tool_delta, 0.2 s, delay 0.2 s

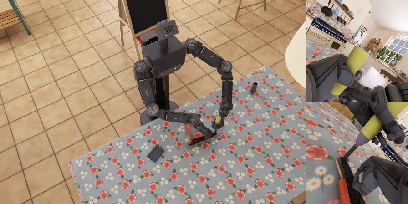R 293 1714 959, 12 99 -7, 85 -14 -51, 0, tips 14 34 90, 16 42 91, 5 38 53, -9 36 47, -19 35 43. L 317 1584 968, -90 18 -41, -39 12 91, 0, tips 15 -39 99, 18 -43 106, 5 -35 101, -10 -38 103, -22 -41 91. Base. Camera 2513, -5 80 60, 100 6 0

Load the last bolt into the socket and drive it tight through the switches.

R499501501500500500501t501505498i501496498r500500500l500500500 L494501500501504499500t503476484i498523487m499503498r500500500l500501500 B500500500
